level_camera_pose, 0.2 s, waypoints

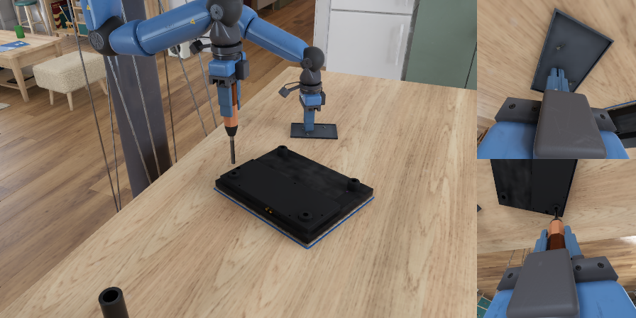R -33 404 888, 1 100 0, -42 0 -91, 31. L 206 622 1205, 1 100 0, 7 0 -100, 2. Base. Camera 638, -2 52 85, 100 4 0
R492601472501600500458500409031 L552656551501600500507500400002 B500500500

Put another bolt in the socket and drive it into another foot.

R492601472501600500458500409000 L551656551501600500507500400000
